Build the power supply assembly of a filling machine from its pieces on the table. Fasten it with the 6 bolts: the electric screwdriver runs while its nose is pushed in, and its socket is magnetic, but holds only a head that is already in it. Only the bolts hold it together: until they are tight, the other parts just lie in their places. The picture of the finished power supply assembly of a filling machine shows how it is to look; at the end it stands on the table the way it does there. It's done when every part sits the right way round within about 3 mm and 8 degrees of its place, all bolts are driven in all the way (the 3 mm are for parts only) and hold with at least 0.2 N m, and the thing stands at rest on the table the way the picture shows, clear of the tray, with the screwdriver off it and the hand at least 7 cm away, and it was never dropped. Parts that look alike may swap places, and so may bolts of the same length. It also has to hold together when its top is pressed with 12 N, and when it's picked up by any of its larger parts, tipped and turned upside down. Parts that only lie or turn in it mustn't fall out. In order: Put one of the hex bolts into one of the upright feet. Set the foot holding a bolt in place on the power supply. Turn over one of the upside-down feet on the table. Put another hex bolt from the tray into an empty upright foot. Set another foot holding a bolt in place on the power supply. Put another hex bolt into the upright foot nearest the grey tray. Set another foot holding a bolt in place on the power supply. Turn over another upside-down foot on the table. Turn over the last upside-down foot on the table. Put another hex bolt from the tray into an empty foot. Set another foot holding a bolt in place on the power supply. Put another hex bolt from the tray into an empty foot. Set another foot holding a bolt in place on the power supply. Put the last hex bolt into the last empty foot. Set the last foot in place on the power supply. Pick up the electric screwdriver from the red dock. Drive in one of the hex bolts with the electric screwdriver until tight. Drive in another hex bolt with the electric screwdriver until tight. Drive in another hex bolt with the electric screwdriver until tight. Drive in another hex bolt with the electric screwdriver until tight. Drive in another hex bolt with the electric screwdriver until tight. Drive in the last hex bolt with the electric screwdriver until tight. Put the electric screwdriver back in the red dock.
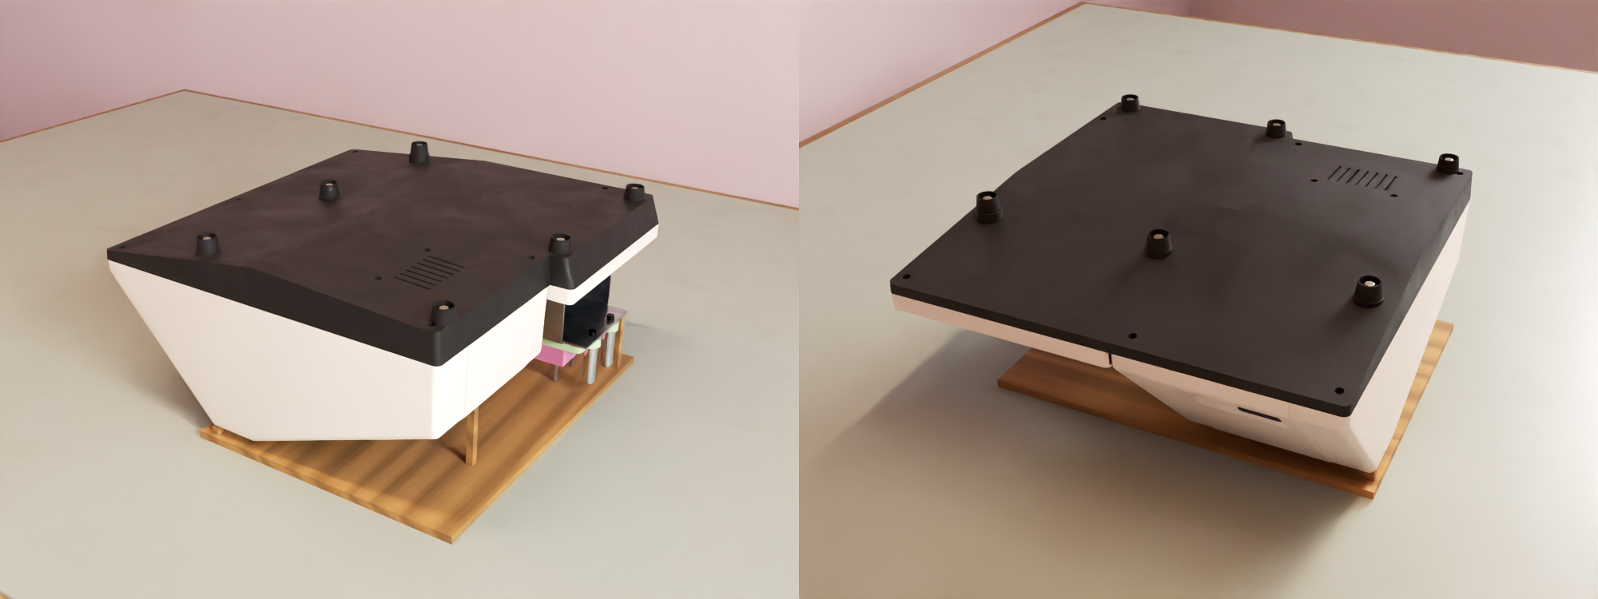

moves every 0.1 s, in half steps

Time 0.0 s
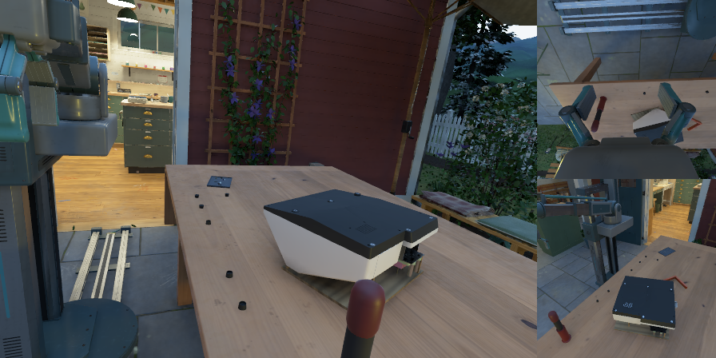C516 R442517331500600500465500594096e431465352

hold
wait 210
B500504500
B500510500
B500516500
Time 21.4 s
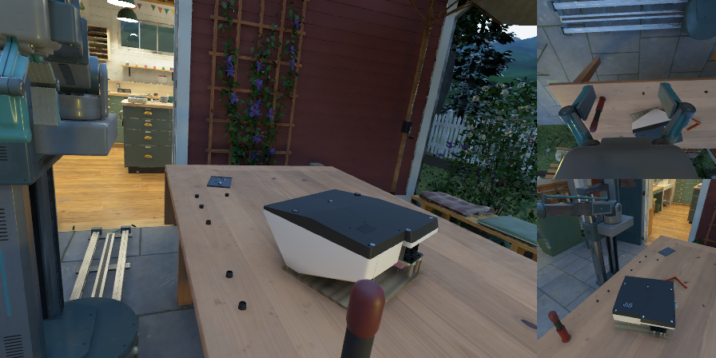C516 R442517332500600500465500594096e430465354

B500522500
B500528499
B500534499
B500540499
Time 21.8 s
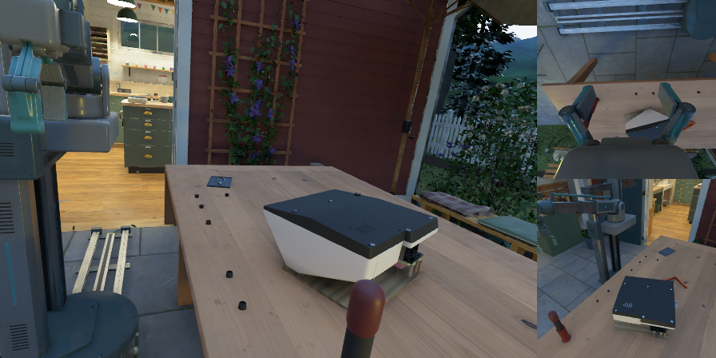C516 R437517345500600500465500594096e426465364

B500545499
B500549499
B500553500
B500557499
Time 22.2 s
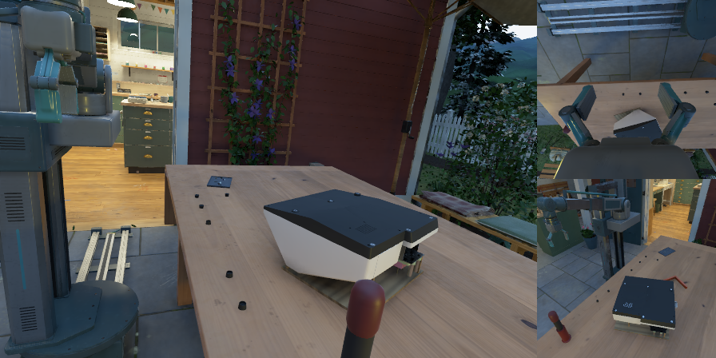C516 R429517365500600500465500594096e418465384

B499561499
B499565499
B500568499
B500570499
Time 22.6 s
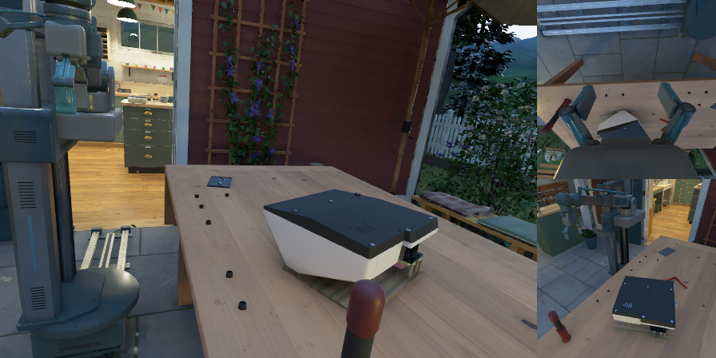C516 R418517391500600500466500594096e408465409

B500572499
B499573499
B499574499
B500574499
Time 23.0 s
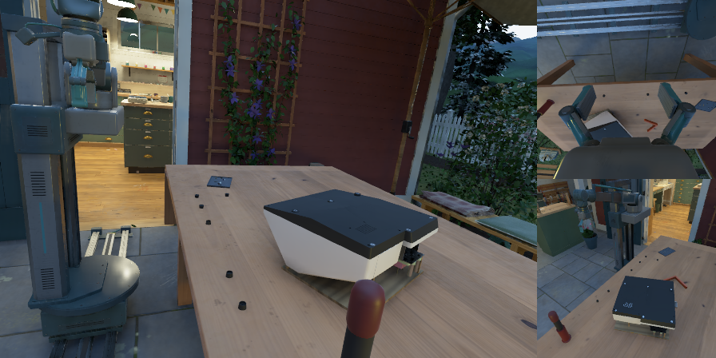C516 R406517421500600500466500594096e397465439

B499573498
B499573498
B499572499
B499570499
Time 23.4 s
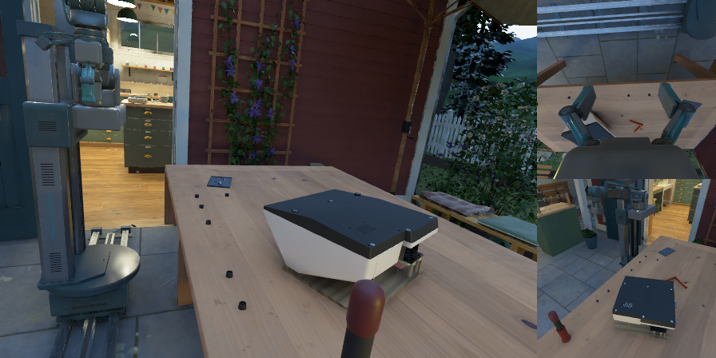C516 R395516450500600500466500594096e385465468

B499567499
B499565499
B499562499
B499558499
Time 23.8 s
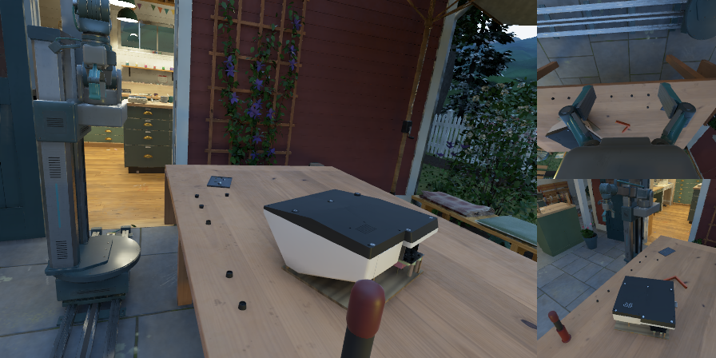C516 R384516476500600500467500594096e374465494

B499554499
B499550499
B499545499
B499539500
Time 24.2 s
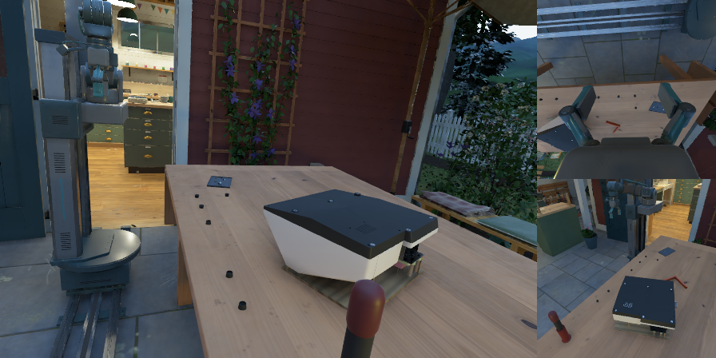C516 R376516495500600500467500594096e366465514

B500534500
B500529499
B499523499
B499517500
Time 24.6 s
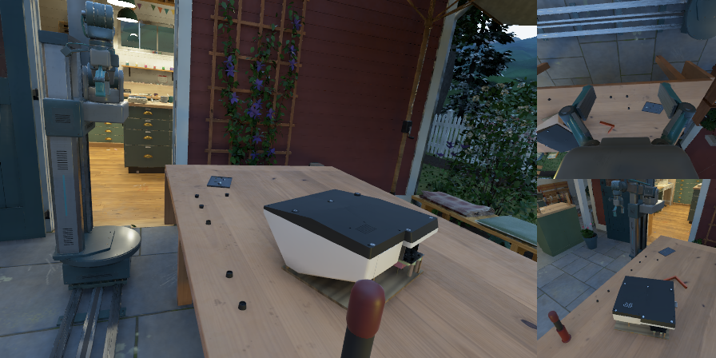C516 R372516506500600500467500594096e361465526

B500510500
B500504500
hold
hold
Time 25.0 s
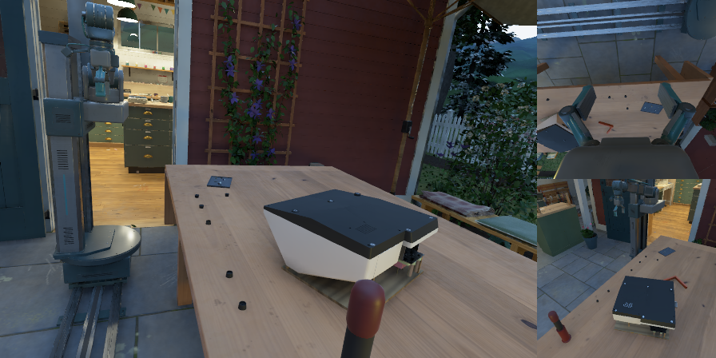C516 R371517507500600500467500594096e360465529

hold
hold
hold
hold
hold
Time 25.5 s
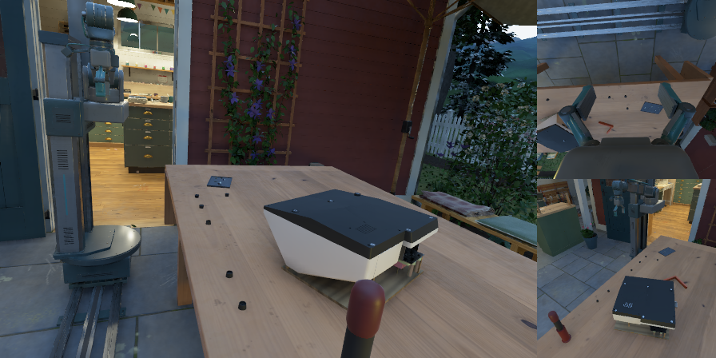C516 R371517507500600500467500594096e360465529

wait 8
R502496501500500500460
R503486502499498502460
R513478510499496506460
R528478523497494510500
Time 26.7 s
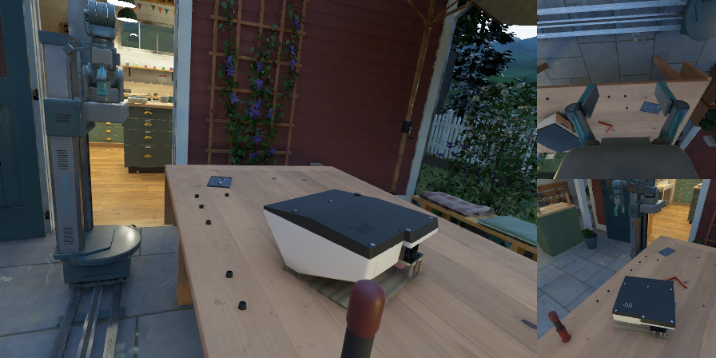C516 R372514508498600500466500594081e361464529

R549488540496494511460
R567504555494492515460
R583522567492492518460
R593536575492490521468
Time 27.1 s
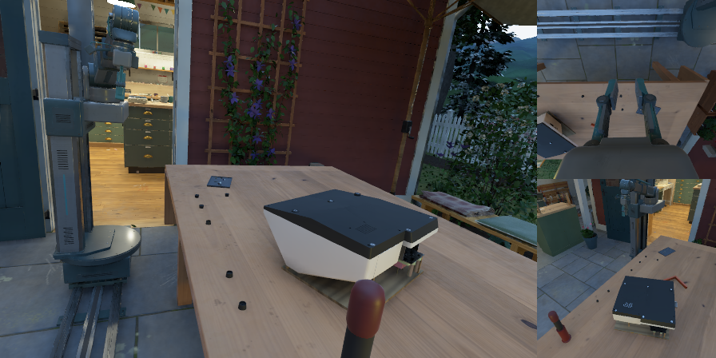C516 R383515516490599496462500592021e373464537

R599546576490490522500
R599552576490488522500
R599556576490490522500
R599560576491490520500
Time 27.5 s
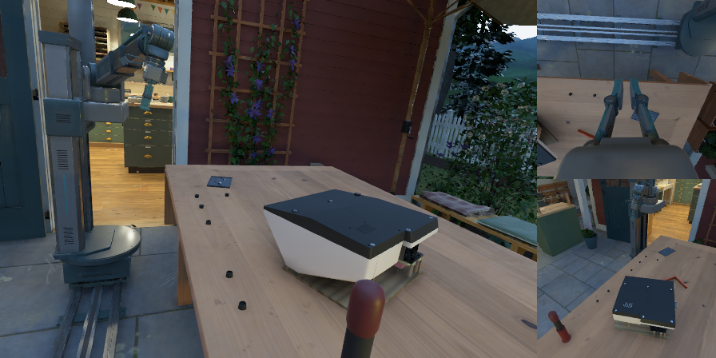C516 R398523528478597490457500590011e392471551

R600564579491490520500
R599568581491490520500
R599570581488490521500
R599570581488490521500
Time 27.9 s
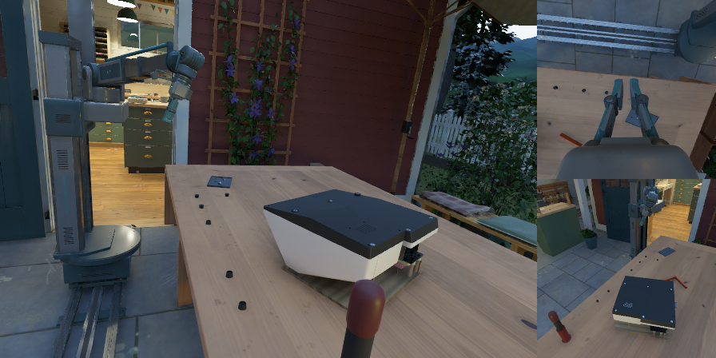C516 R414534541468593483452500588011e411482565

R599570581488490521500
R599570581488490521500
R596570582488492521500
R593572579488492521500
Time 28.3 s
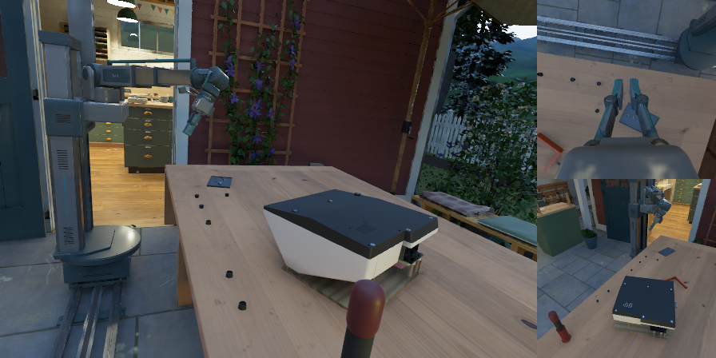C516 R429545553459587475447500585011e430494579

R592574577487492518500
R594578573487490518500
R593578571487490518500
R591582570486490520500
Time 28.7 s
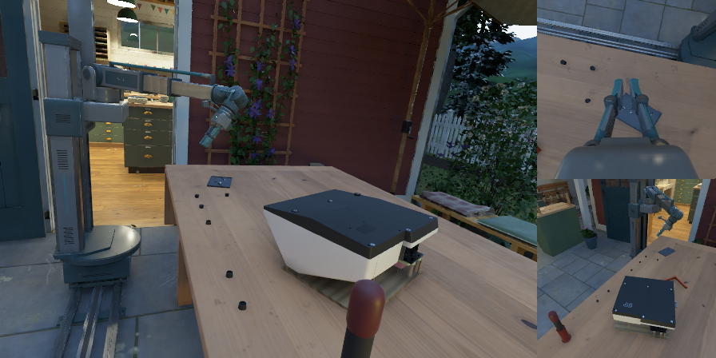C516 R444557565451580466443500582011e447508593

R588582568486490520500
R586582567486490520500
R583580565487490518500
R575578562488492516500
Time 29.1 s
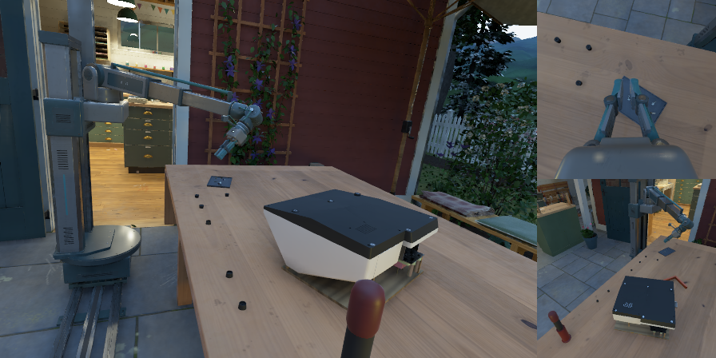C516 R458570575445572457439500579011e464524606

R564574553489492515500
R549570543490494513500
R537562531492494509500
R525556521493496508500
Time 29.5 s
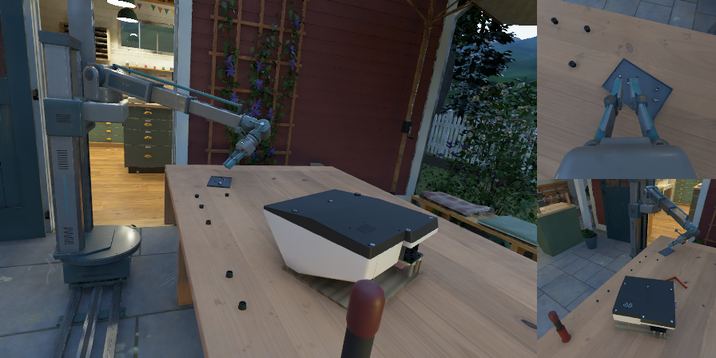C516 R465580581442566452436500577011e475538615

R517544515494496506500
R509534508
R505522503
hold
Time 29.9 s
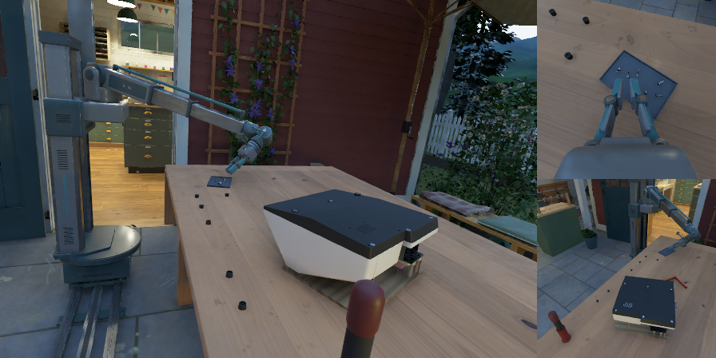C516 R467586583441563450435500576011e477544618

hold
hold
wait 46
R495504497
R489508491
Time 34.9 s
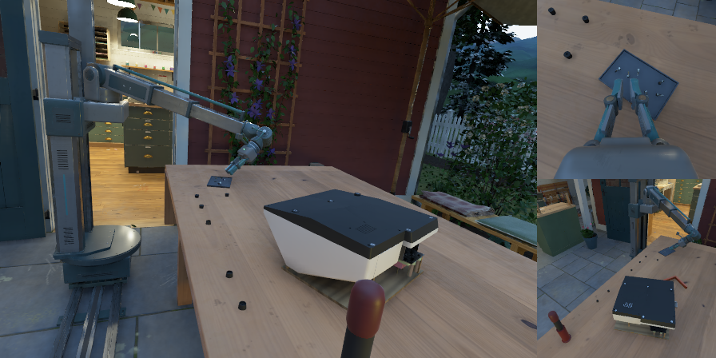C516 R467586583441563450435500576011e477545618

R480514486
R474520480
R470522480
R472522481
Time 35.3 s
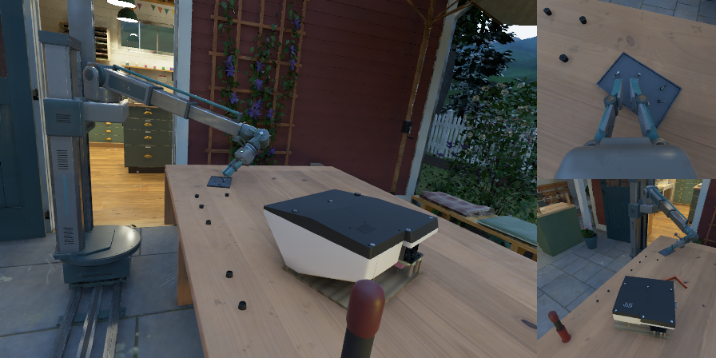C516 R464589581441563450435500576011e474547616

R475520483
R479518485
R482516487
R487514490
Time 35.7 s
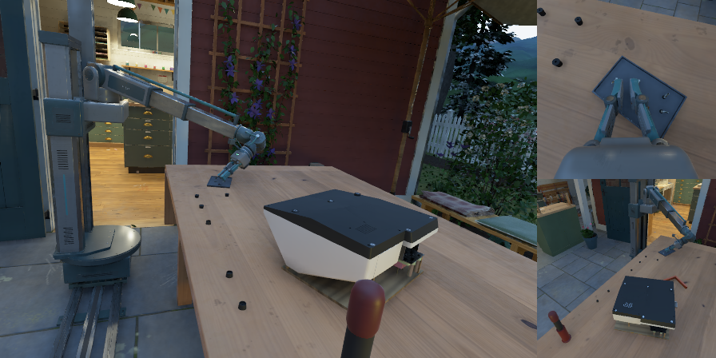C516 R460592578441563450435500576011e470550614

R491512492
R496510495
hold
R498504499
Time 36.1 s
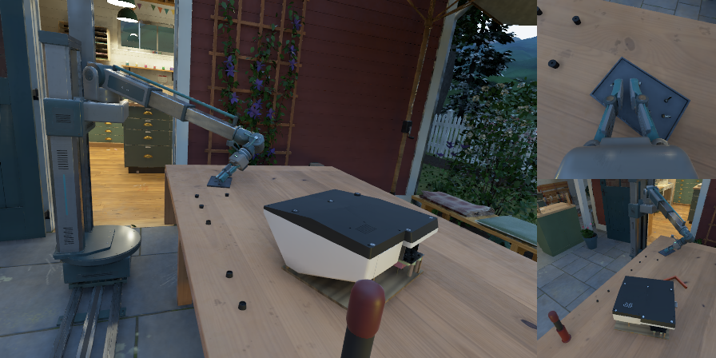C516 R459594577441563450435500576011e469551613

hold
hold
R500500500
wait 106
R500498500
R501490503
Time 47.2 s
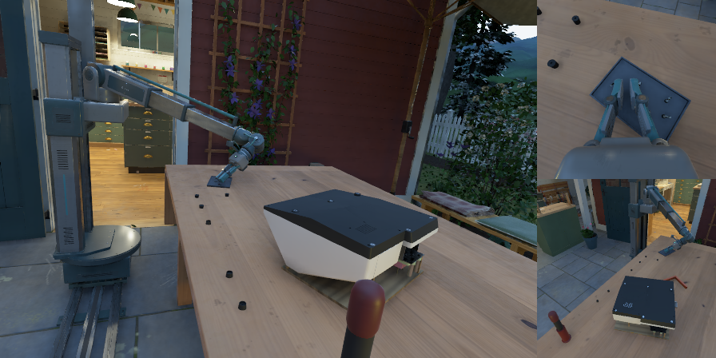C516 R459594577441563450435500576011e469552613

R506478506499500502500
R518468517
R532464528
R538470534
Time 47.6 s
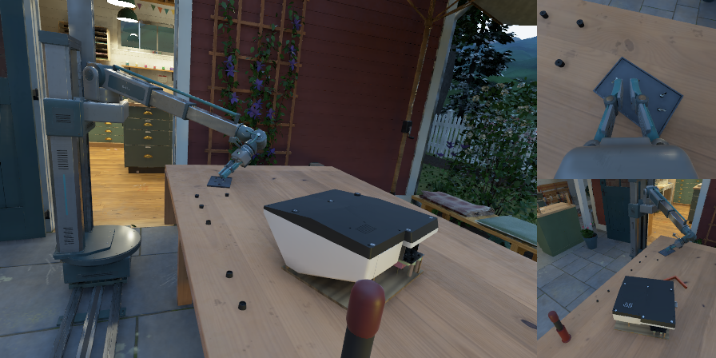C516 R461590579441563449435500576011e471548615

R537478531
R528490523
R517498515
hold
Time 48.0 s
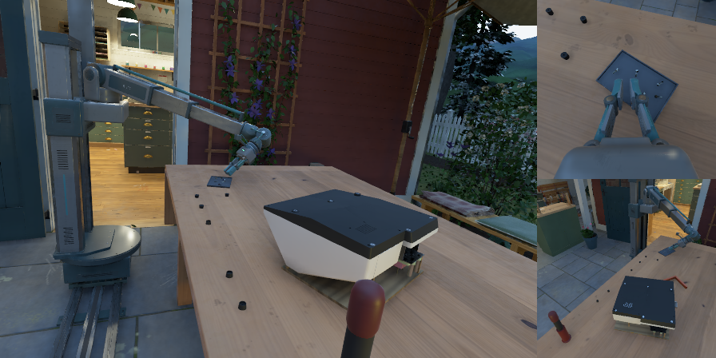C516 R466587583441562449435500576011e476546619

hold
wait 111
R502498501
R503494506497496501500
R507492516496492502500
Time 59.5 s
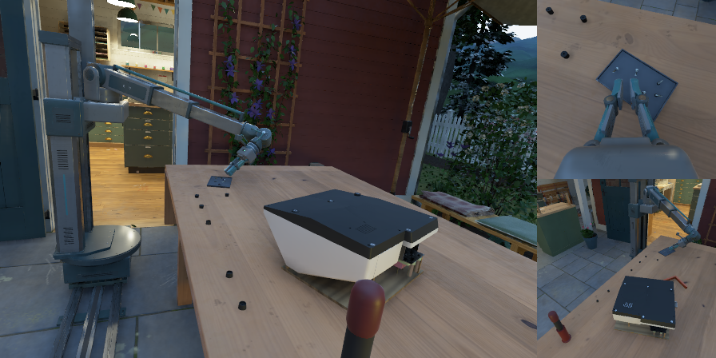C516 R466587584441562449435500576011e477546619

R513494529495488504500
R516500540494484506500
R518508541494484506500
R513510533494486506500
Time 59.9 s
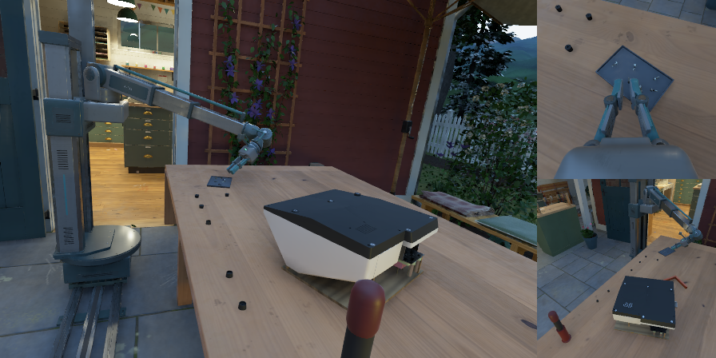C516 R468587589443559443429500571011e477547627

R507512523
R505508512496494502500
R501506505
hold
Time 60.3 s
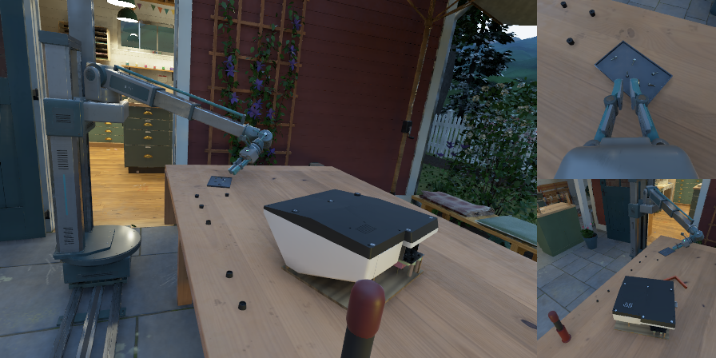C516 R470588592444557440427500568011e477550631

hold
hold
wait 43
R496502495
R492506490500498500500
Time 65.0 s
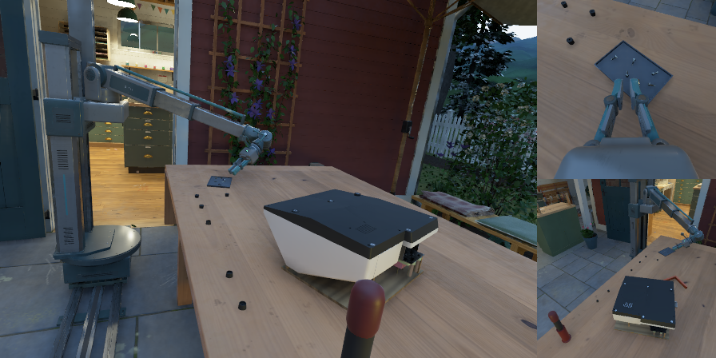C516 R469589591445557439426501567011e477550631

R482510483
R476514477502496501500
R474516473502494501500
R474516473
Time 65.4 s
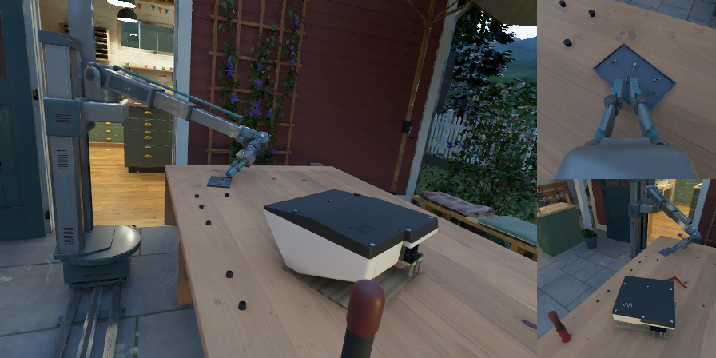C516 R466591588446557438425500566011e474552629

R476514477500496500500
R482512480500496500500
R486512485
R489512487
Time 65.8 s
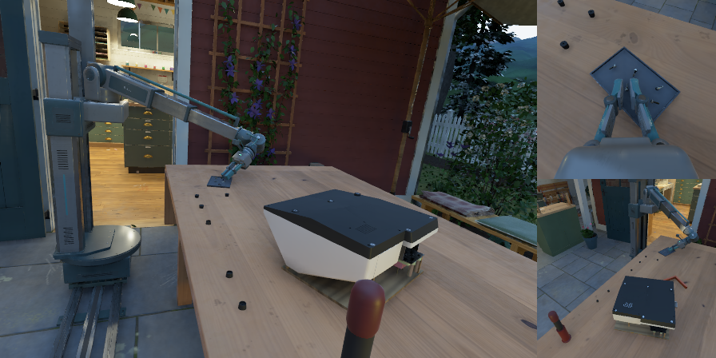C516 R463593585447557437423500564011e470554627

R493510492
R496508495
hold
hold
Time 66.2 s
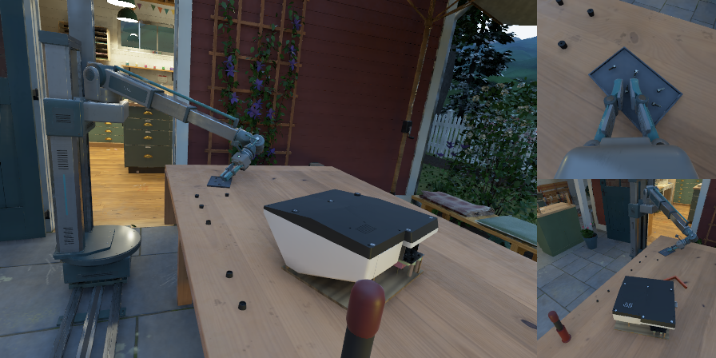C516 R462594584447557437423500564011e469555626

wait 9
R500502500
R501506498
R501508498
R500508500
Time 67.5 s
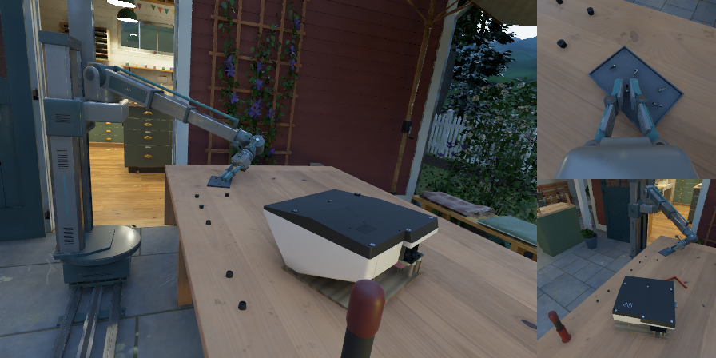C516 R462595584447557437423500564011e469555626

R500508500
R500508500
R500508500
R500508500
R500500500
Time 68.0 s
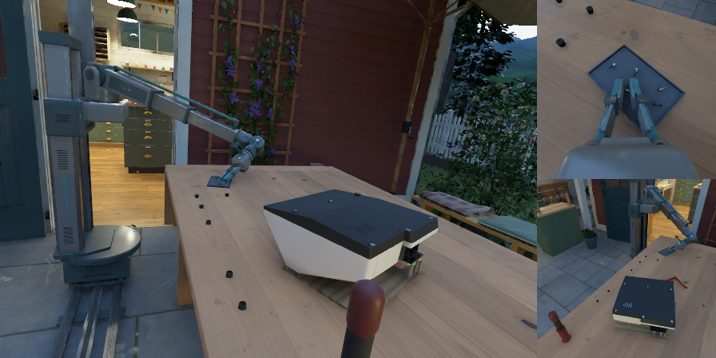C516 R462596584447557437423500564011e469556626

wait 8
R500502500
R500504500500500500489
hold
hold
hold
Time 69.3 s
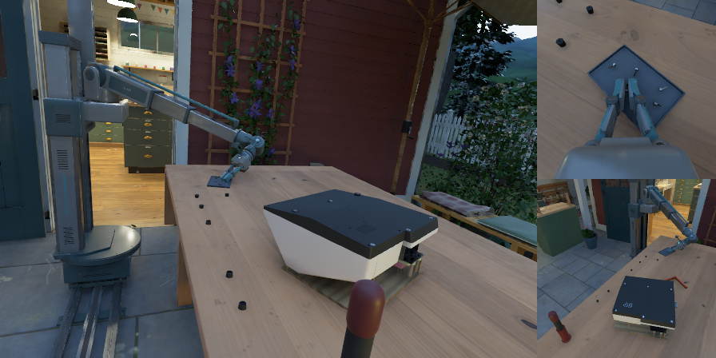C516 R462596584447557437423500564007e469556626

hold
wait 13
R499494502
R499482502501500498500
R496470500506500494500
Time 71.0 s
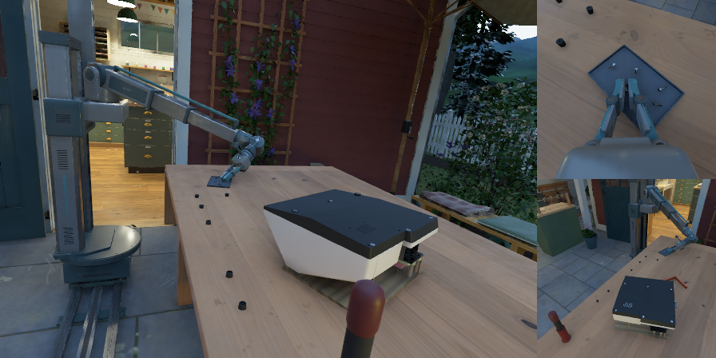C516 R462595584447557437423500564006e469556626

R493464496512500488500
R483462490520500482500
R472460484526498478500
R463460481532498473500
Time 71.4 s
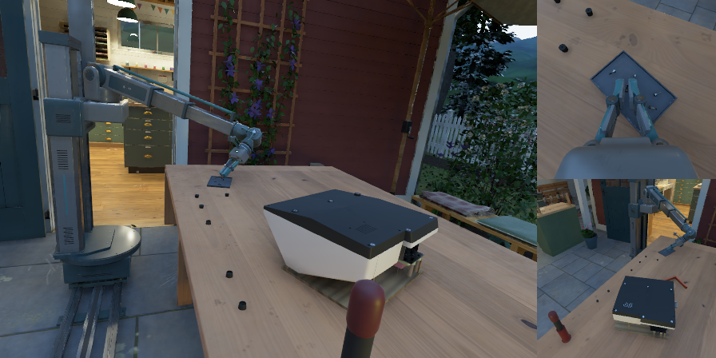C516 R460589583452566443423500564006e464546622

R456460477536498470500
R452460475537500468500
R452462472537500468500
R449464472537500468500
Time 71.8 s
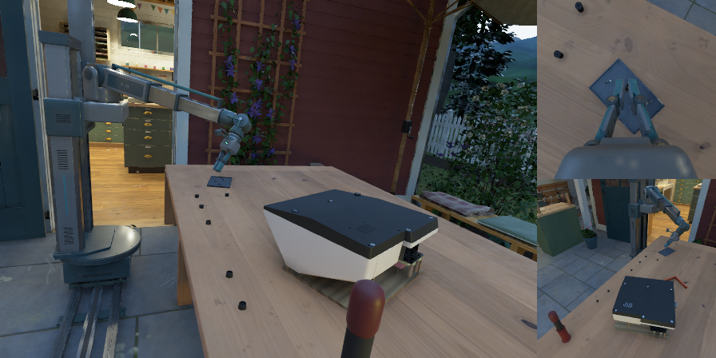C516 R453583579465583457423500564006e450532612

R449466472537500468500
R446468473539500469500
R447468471539500469500
R447470471537500468500
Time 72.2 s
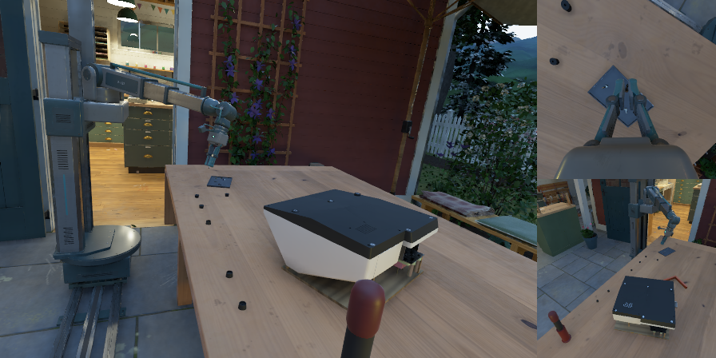C516 R445578575480595476423500564006e434521599

R447472471536500470500
R445474470536500470500
R446476469536500470500
R447480471535500472500
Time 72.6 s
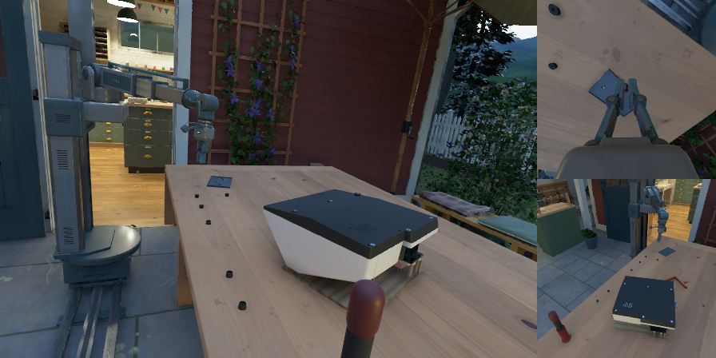C516 R436574570496600495423500564006e418515586

R451482473532500473500
R458488478528500477500
R463494481524500479500
R471502486519500483500
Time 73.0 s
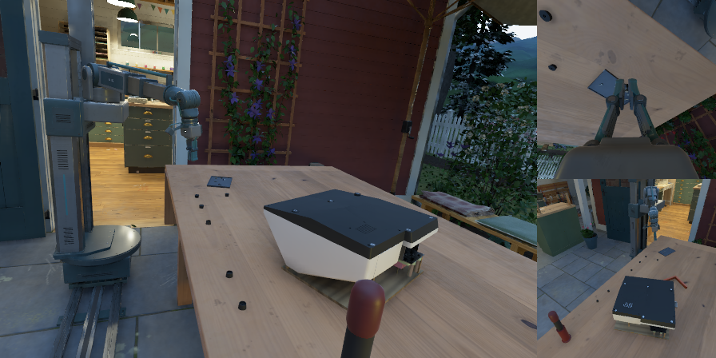C516 R429572566510599512423500564006e404513576

R478508490516500488500
R487510495512498491500
R492510498
hold
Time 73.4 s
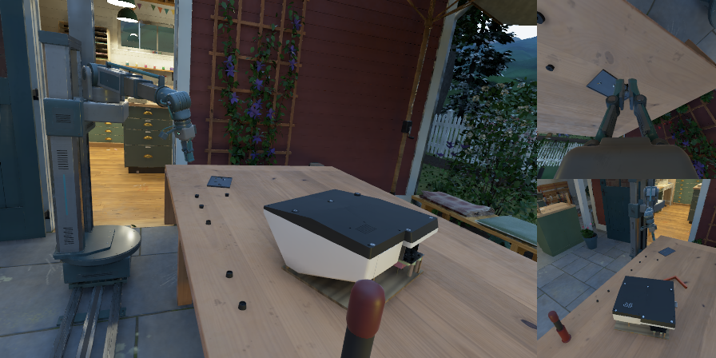C516 R426573565516597519423500563006e399515571

hold
hold
hold
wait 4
B500498500
